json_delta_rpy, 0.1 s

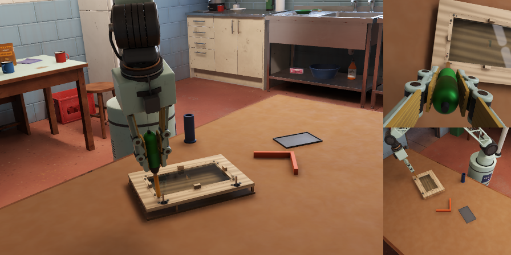R -100 -775 168, 7 26 -96, 100 5 8, 31. Base. Camera -252 -1659 574, 26 90 -35, 95 -29 -5

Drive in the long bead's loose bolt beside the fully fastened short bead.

{"arm": {"position": {"x": 0.1, "y": 0.5, "z": -1.1}, "grip": 0.11}}
